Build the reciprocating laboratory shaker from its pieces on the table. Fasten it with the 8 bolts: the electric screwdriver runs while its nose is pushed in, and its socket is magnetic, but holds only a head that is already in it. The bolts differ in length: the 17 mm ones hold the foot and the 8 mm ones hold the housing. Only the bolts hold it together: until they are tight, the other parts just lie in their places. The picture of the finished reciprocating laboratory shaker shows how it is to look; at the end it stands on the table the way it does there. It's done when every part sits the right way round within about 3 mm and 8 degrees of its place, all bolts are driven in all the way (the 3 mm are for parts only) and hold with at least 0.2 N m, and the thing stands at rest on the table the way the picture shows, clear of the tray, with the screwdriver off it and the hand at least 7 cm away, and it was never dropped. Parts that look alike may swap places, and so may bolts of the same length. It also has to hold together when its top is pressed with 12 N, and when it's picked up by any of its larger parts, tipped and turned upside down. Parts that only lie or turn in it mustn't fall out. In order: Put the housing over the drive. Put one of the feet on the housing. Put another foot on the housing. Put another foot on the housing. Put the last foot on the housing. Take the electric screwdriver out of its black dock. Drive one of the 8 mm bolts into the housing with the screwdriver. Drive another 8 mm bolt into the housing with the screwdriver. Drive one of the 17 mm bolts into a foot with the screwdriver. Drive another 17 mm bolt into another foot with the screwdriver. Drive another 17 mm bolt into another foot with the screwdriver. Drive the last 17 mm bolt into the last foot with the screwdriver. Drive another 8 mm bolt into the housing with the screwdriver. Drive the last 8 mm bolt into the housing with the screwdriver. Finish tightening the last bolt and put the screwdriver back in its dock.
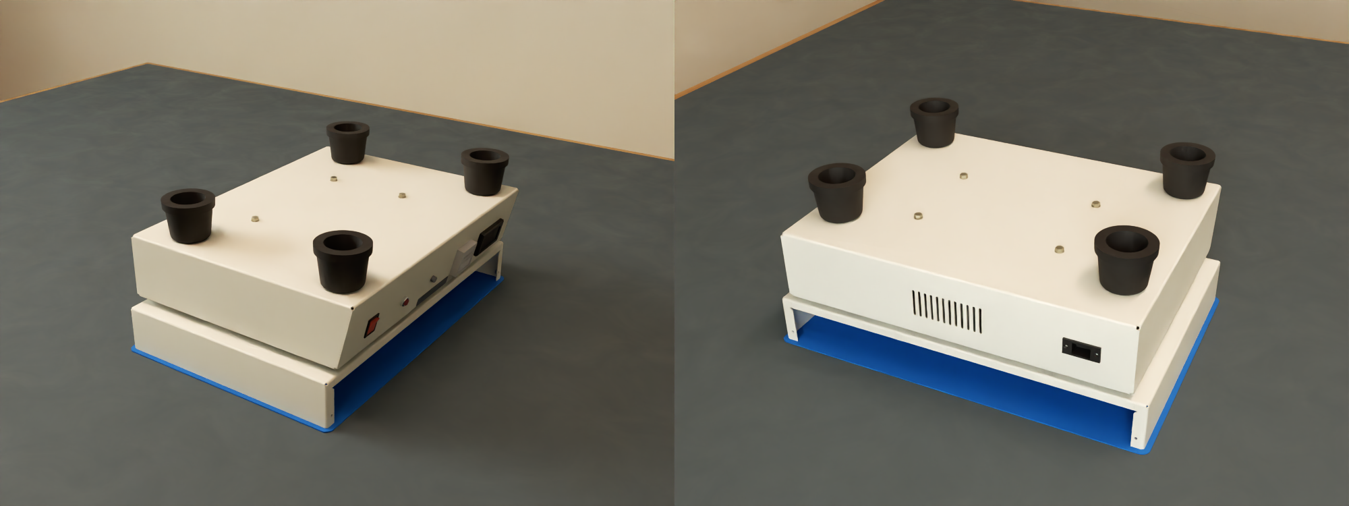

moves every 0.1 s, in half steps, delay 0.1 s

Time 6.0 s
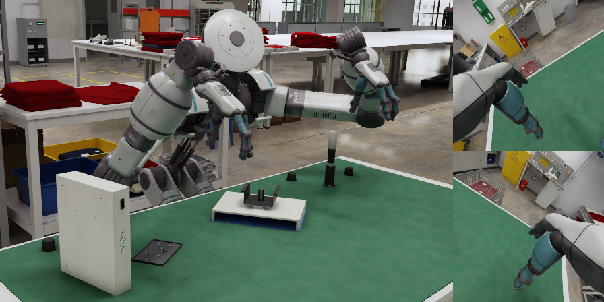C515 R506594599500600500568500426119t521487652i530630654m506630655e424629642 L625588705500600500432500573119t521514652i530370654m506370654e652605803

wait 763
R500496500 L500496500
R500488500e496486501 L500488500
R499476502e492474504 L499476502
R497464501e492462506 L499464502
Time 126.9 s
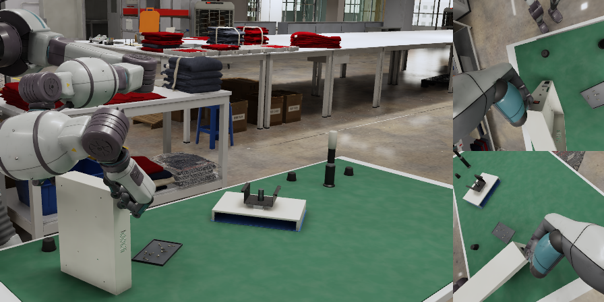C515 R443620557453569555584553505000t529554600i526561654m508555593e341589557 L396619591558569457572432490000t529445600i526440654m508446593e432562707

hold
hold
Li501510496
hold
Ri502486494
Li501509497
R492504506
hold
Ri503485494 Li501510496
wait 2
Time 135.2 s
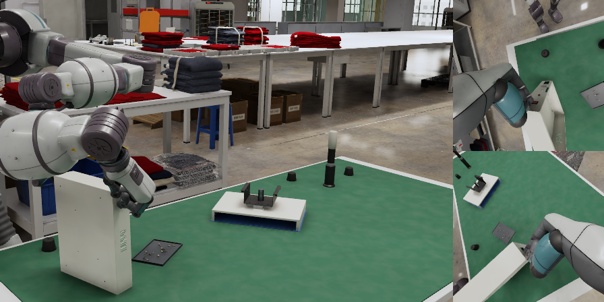C515 R443619557453569555585553505000t529554600i526560654m508555593e340589557 L396619591558569457573432490000t529446600i526442653m508446593e431562707

Ri503485493 Li502511495
hold
Ri503484493 Li502512495
Ri503485494
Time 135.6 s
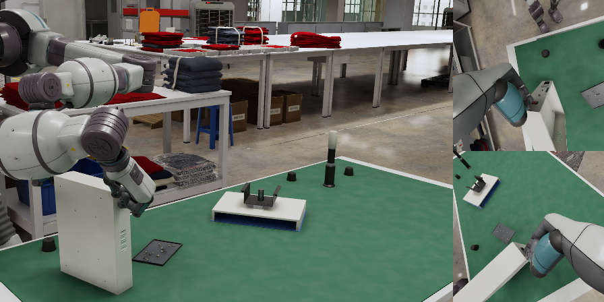C515 R443620557454570555585553505000t529555600i527561654m508555593e340590557 L396619591558569457573432489000t529445600i526440654m508446593e431562707

hold
Ri501484493 Li502513495
hold
Ri499484493
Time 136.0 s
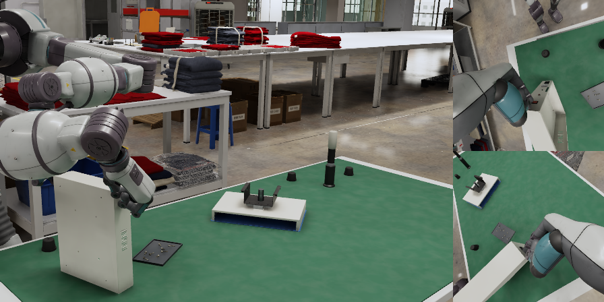C515 R443620557453570555585553505000t529555600i526559654m508555593e340590557 L396619591558569457573432489000t529445600i526440654m508446593e431562707

Ri502484493
Ri504484493
Ri503484493
hold
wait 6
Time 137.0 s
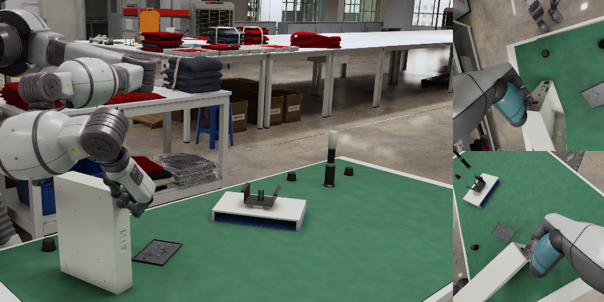C515 R443620557453569555585553505000t529555600i526559653m508555593e340590557 L396619591558569457573432489000t529445600i526440654m508446593e431562707

Li502512495
hold
Ri503484493
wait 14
Ri503485493
hold
hold
Ri504483493
hold
hold
Ri503485493
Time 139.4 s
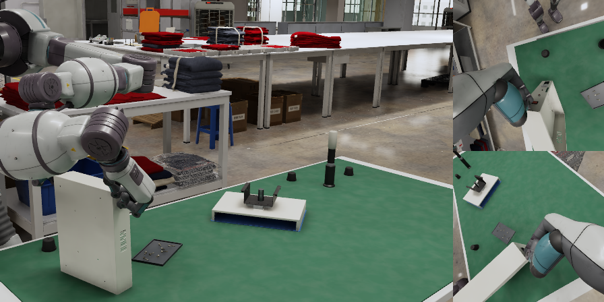C515 R443620557453569555585553505000t529554600i526558653m508555593e340590557 L396619591558569457573432489000t529445600i526440654m508446593e431562707

hold
Ri502487494
Ri502487494
Ri499487494
Ri493488494 L520502490
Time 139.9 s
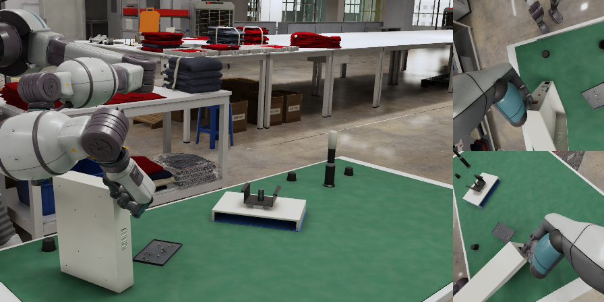C515 R443620557453569555584554505000t529553600i536556653m508555593e340590557 L395619592558569457573432489000t529445600i526439654m508446593e431562707

Ri493489495 Li502515494
Ri495487494
Ri500488495
hold
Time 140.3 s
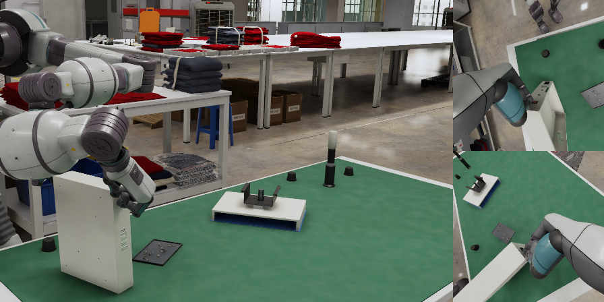C515 R443619557453569555584553505000t529553600i527557653m508555593e340589557 L396619591558569457573432489000t529445600i526440654m508446593e431562707

hold
Ri502489495
Ri501489495
Li502514494
Ri502487495
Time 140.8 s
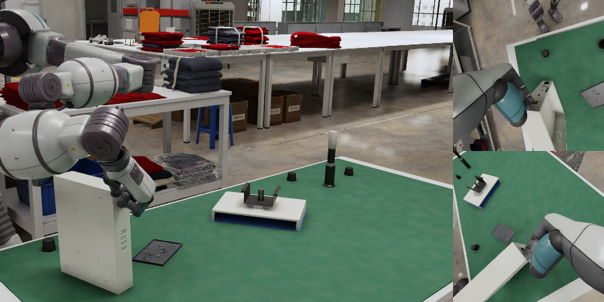C515 R443619557453569555585553505000t529554600i526560654m508555593e340589557 L396619591558569457573432489000t529445600i526440654m508446593e431562707

Ri502486494
hold
Ri502486494
hold
hold
Ri502486494
hold
Ri503485494
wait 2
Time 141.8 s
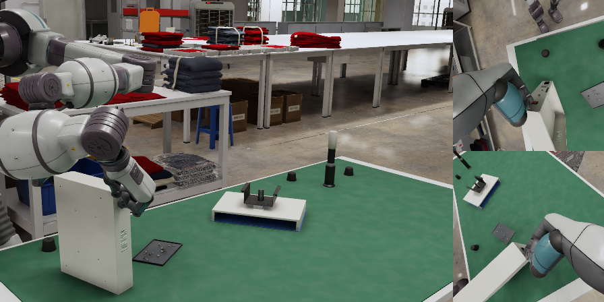C515 R443619557453570555585553505000t529554600i529560654m508555593e340589557 L396619591558569457573432489000t529445600i526441654m508446593e431562707

hold
Ri499486494 Li502513494
hold
Li503514494
Ri502487495 Li502512495
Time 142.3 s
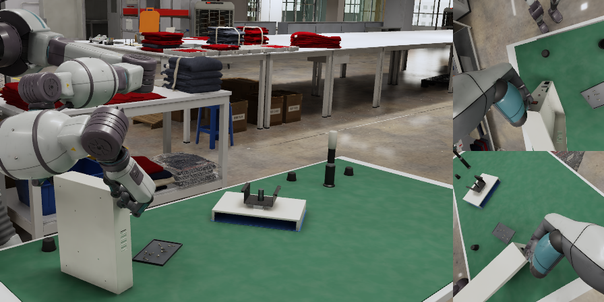C515 R443619557453569555585553505000t529554600i526559653m508555593e340589557 L396619591558569457573432489000t529445600i526440653m508446593e431562707

hold
Li501513494
Li502513494
Li502514494
Li502513494
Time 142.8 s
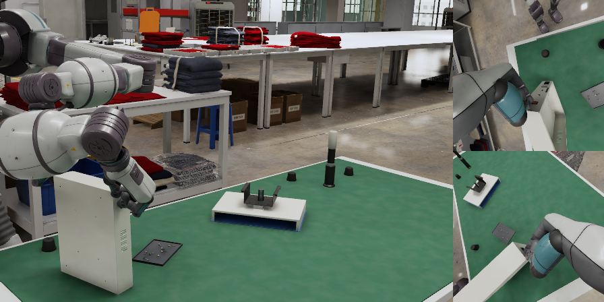C515 R443619557453569555585553505000t529554600i526559654m508555593e340589557 L396619591558569457573432489000t529445600i526440653m508446593e431562707

hold
Li503515493
Li502514494
Li502513494
hold
Li502514494
Ri502487495 Li502513495
hold
Li503515493
Li503516492
Ri501488495
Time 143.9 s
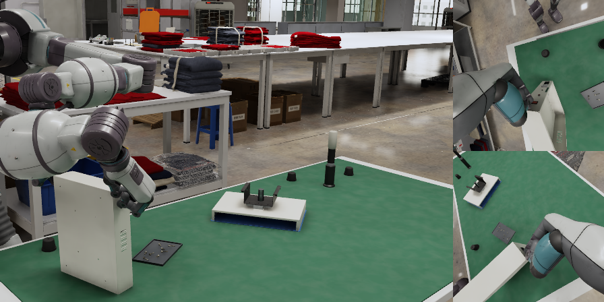C515 R443619557453569555585553505000t529554600i526559653m508555593e340589557 L396619591558569457573432489000t529445600i526441653m508446593e431562707

Li502514494
Li501513494
Ri501489496
Li502515493
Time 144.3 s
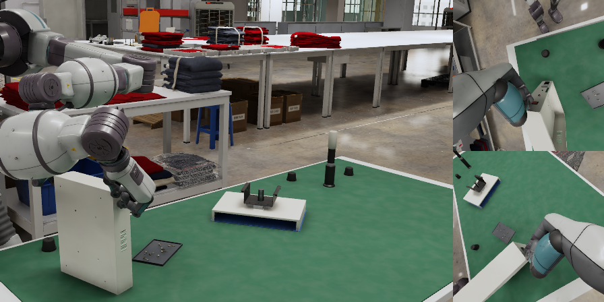C515 R443619557453569555584553505000t529554600i526559653m508555593e340589557 L396619591558569457573432489000t529445600i527441653m508446593e431562707

Li501516493
Ri501488495 Li500515493
Li501516492
Li502514493
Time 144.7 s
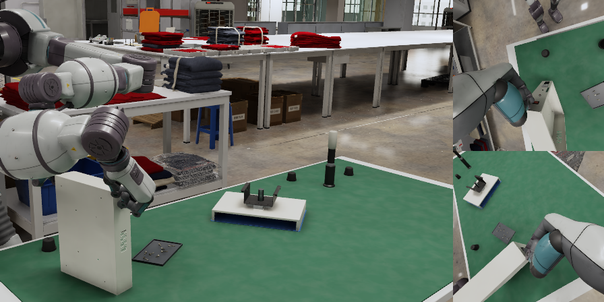C515 R443619557453569555585553505000t529554600i525561654m508555593e340589557 L396620591558569457573432490000t529445600i527443653m508446593e431562707

Ri502486494 Li503515493
Li504516493
Ri502485494
Li503515493
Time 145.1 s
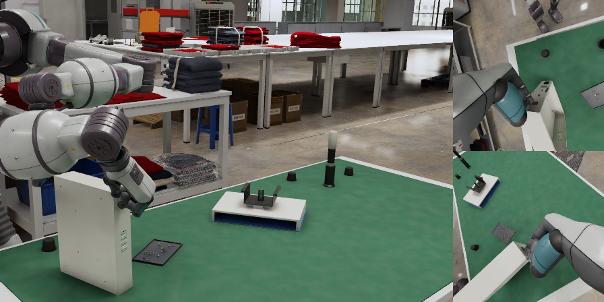C515 R443619557453570555585553505000t529555600i525562654m508555593e340589557 L396619591558569457573432489000t529446600i526442653m508446593e431562707

Li503514493
Ri503484494 Li503513494
Li503514493
hold
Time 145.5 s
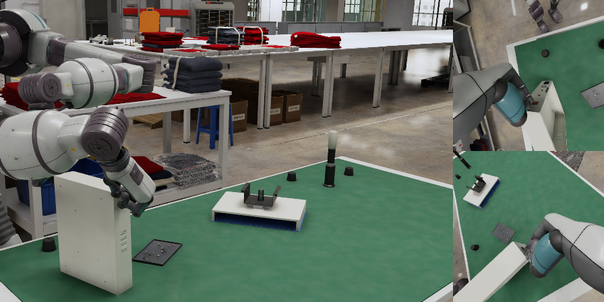C515 R443620557453569555585553505000t529554600i526560654m508555593e340589557 L396619591558569457573432489000t529445600i526442653m508446593e431562707

hold
Li503514494
Li503513494
Li503514494
Ri502487495 Li502515493
Li500516492
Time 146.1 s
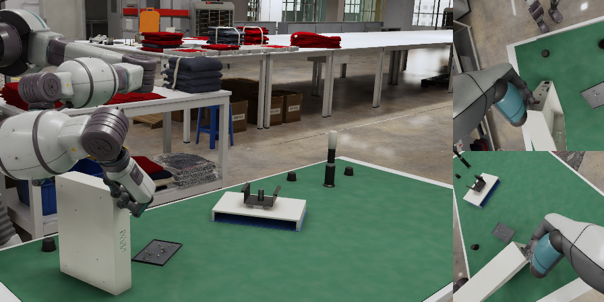C515 R443619557453569555584553505000t529554600i526559653m508555593e340589557 L396619591558569457573432490000t529445600i528442653m508446593e431562707

Li504517492
hold
Ri502486494
hold
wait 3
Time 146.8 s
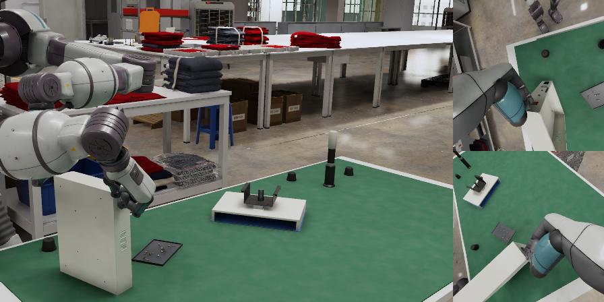C515 R443619557453570555585553505000t529555600i526561654m508555593e340589557 L396620591558569457573432489000t529445600i526443653m508446593e431562706

hold
Ri503484494
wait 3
Ri501486494
hold
Ri502487495
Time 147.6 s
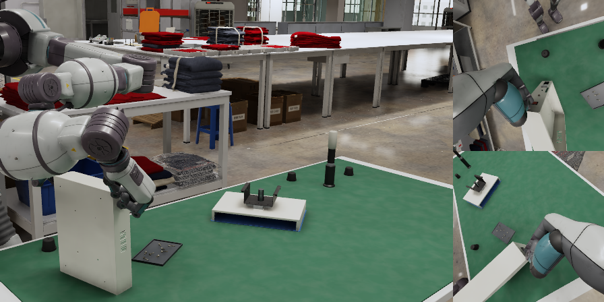C515 R443620557453569555584553505000t529554600i526559653m508555593e340589557 L396620591558569457573432489000t529445600i526443653m508446593e431562706

Ri502486494
Ri502487495
Ri502486494
R489504509
R489502507 L515494492
R489498507 L515492492
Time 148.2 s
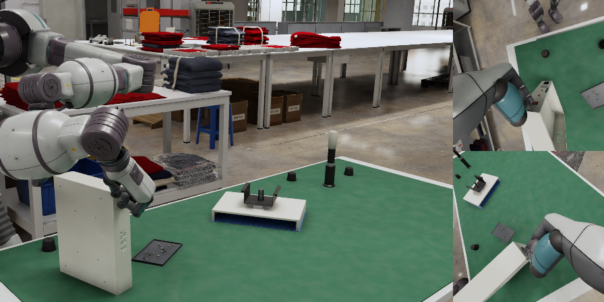C515 R443619557453569555585553505000t529555600i525562654m508555593e340589557 L396619591558569457573432489000t529445600i526443653m508446593e431562707

R489492507i503484493 L515486494
R490484509i503482493 L513478494i504516493
R492474510 L513470494
R493466508 L513460494i503515493
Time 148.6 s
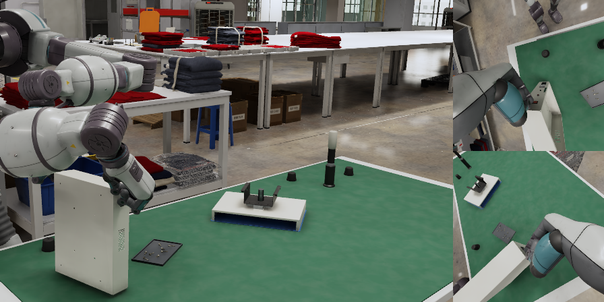C515 R443616557453569555584553505000t529555600i530561654m508555593e340588556 L396616591558569457573432489000t529445600i526440654m508446593e432560706

R491458508i500483492 L515452492i503516493
R491452508 L513444492
R491444508e501474490 L511440491
R491438508i504482492e496460482 L511430491
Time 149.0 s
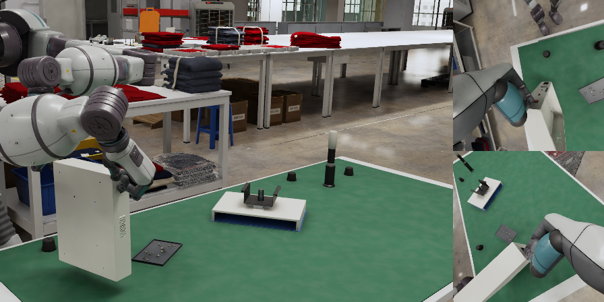C515 R443605557453570555584553505000t529555600i526560654m508555593e342584555 L396605591558569457573432490000t529445600i527440654m508446593e432555706

R489432509i503484493e494452479 L513426492
R489434509e493450478 L513426492
R491436508i504481492 L513432494
R493444508e499466489 L515442494i502517492
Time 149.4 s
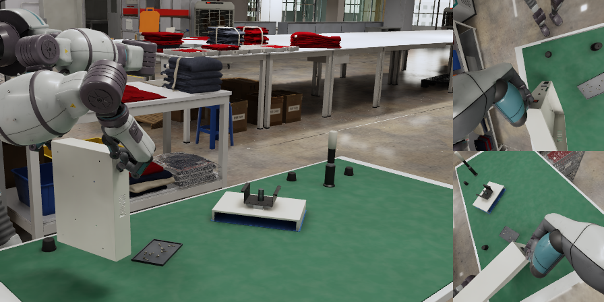C515 R443593557453570554585553504000t529555600i526561654m508555593e341574552 L396592591558569457573432489000t529445600i527439654m508446593e432547705

R493454508i504481492e499468489 L515452494
R493462508 L515458494
R489472507e493478489 L514466496i503516493
R490480509 L514474496i502515493
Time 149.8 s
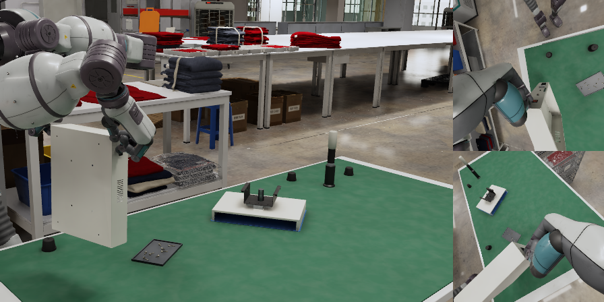C515 R443585557453569554584554505000t529554600i526559653m508555593e342568550 L396584591558569457573432489000t529445600i525438654m508446593e432543704

R489486507 L515482494
L515490494i502515494
Li501515494
Li502516494
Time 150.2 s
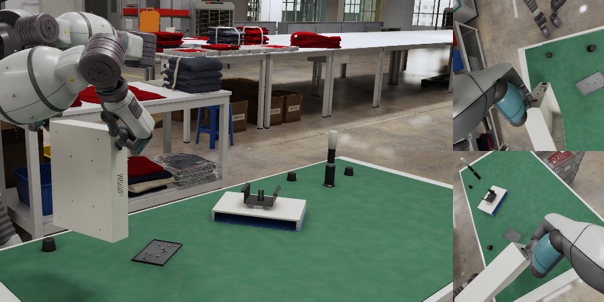C515 R443583557453569554584554505000t529554600i526559653m508555593e342567550 L396583591558569457573432489000t529445600i525434655m508446593e432542704

Ri504484493 Li502517493
R493500508
hold
Li502518493
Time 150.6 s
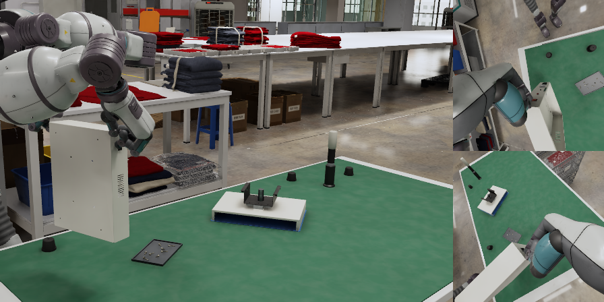C515 R443583557453569555584554505000t529554600i526559653m508555593e342567550 L396583591558569457573432489000t529445600i525434655m508446593e432542704

Li503520493
hold
Ri503485493 Li502519493
Li504520491
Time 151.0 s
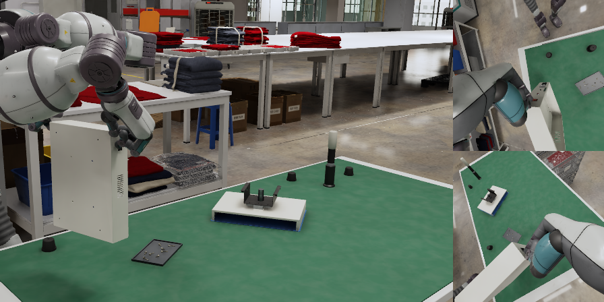C515 R443583557453569555584554505000t529554600i526560654m508555593e342567550 L396583591558569457573432489000t529445600i525438654m508446593e432542704

hold
Ri504482492 Li504518492
hold
Li503515493
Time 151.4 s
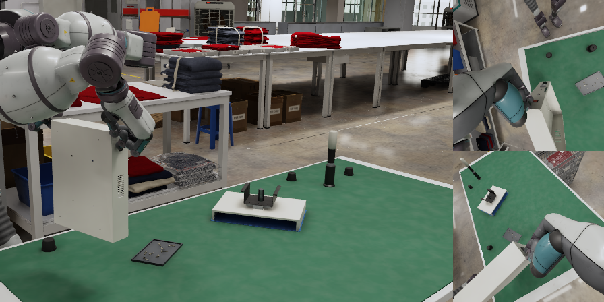C515 R443583557453569555584553505000t529555600i525561654m508555593e342567550 L396583591558569457573432489000t529445600i526439654m508446593e432542704

Li504517492
Li504519492
Ri505480492 Li504519492
Li504518492
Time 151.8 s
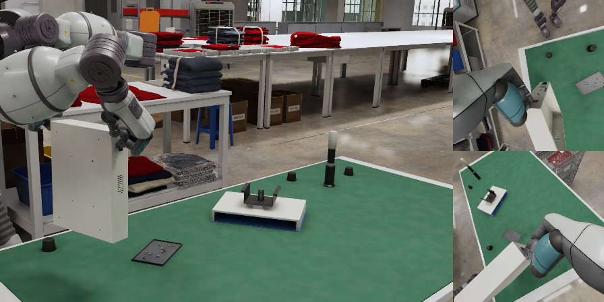C515 R443583557453569555584553505000t529555600i526560654m508555593e342567550 L396583591558569457573432489000t529445600i525438654m508446593e432542704

hold
Ri504483493
hold
Li503518493
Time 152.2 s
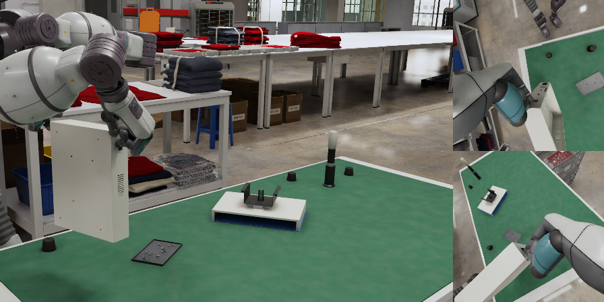C515 R443583557453569555584554505000t529554600i526558653m508555593e342567550 L396583591558569457573432489000t529445600i525437654m508446593e432542704

hold
Li503518492
Ri504485493 Li504519492
Ri503485493
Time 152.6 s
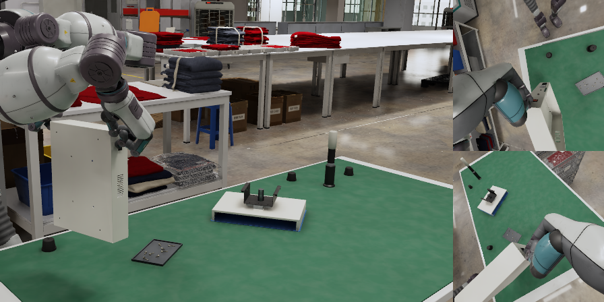C515 R443583557453569555584553505000t529554600i526559654m508555593e342567550 L396583591558569457573432489000t529445600i525437655m508446593e432542704

Li503518492
hold
Ri504482492
Ri504481492 Li504519492
hold
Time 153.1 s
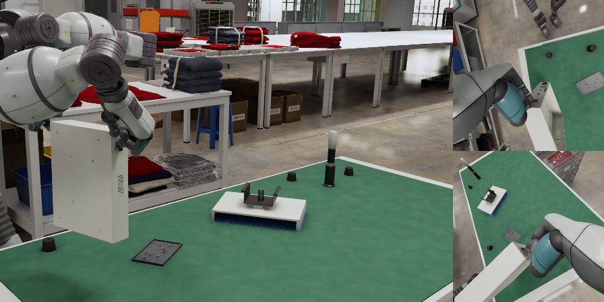C515 R443583557453569555584553505000t529555600i526560654m508555593e342567550 L396583591558569457573432489000t529445600i525437654m508446593e432542704

Ri504482492
hold
Ri503484493
Ri504483493
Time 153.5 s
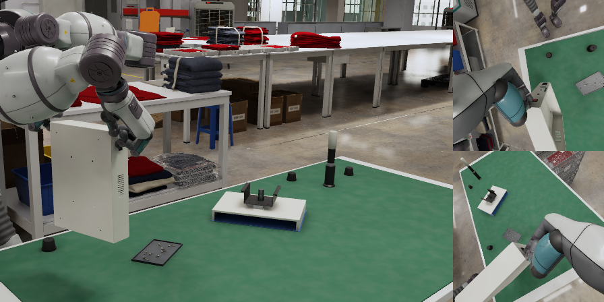C515 R443583557453569555584554505000t529553600i526558653m508555593e342567550 L396583591558569457573432489000t529445600i525436655m508446593e432542704

hold
Ri504484493
Ri503485494
Ri503486494
Ri503486494
hold
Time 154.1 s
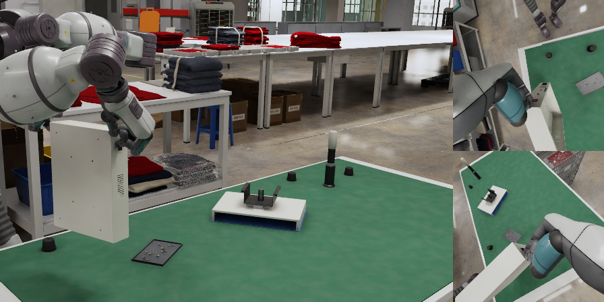C515 R443583557453569555584554505000t529554600i526560654m508555593e342567550 L396583591558569457573432489000t529445600i525437655m508446593e432542704

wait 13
Ri503484493
hold
hold
hold
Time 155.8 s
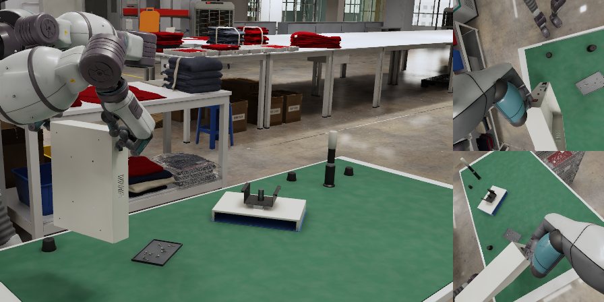C515 R443583557453569555584553505000t529554600i527561654m508555593e342567550 L396583591558569457573432489000t529445600i525437655m508446593e432542704

hold
hold
hold
Ri503483492
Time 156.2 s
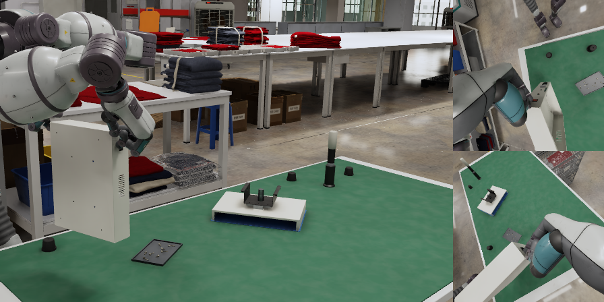C515 R443583557453569555584553504000t529554600i527561654m508555593e342567550 L396583591558569457573432489000t529445600i525437655m508446593e432542704

hold
Ri504483492
Ri503484493
hold
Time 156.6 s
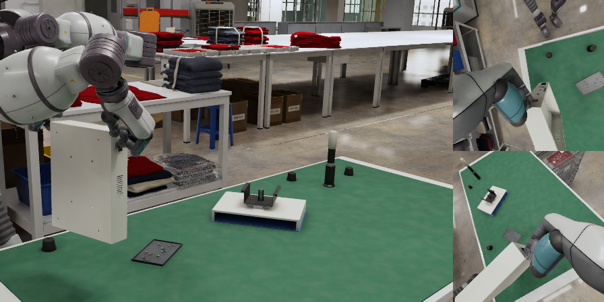C515 R443583557453570555584553505000t529555600i526561654m508555593e342567550 L396583591558569457573432489000t529445600i525437655m508446593e432542704

hold
Ri502482492
hold
hold
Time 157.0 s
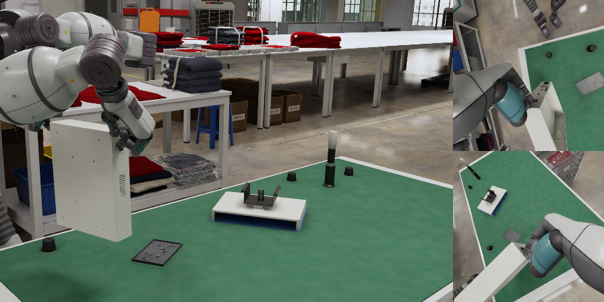C515 R443583557453570555584553504000t529555600i525561654m508555593e342567550 L396583591558569457573432489000t529445600i525437654m508446593e432542704

Li503516493
hold
Li504519492
hold
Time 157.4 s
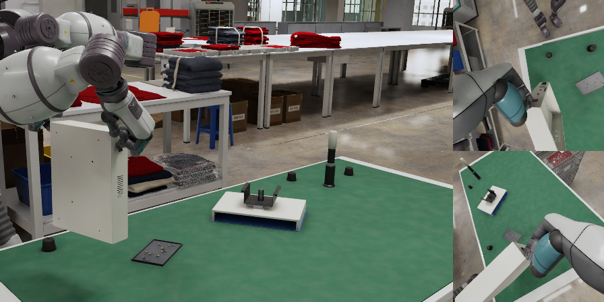C515 R443583557453569555584553505000t529555600i526561654m508555593e342567550 L396583591558569457573432489000t529445600i525436655m508446593e432542704

hold
Ri504482492
Ri504481492
Li503516493
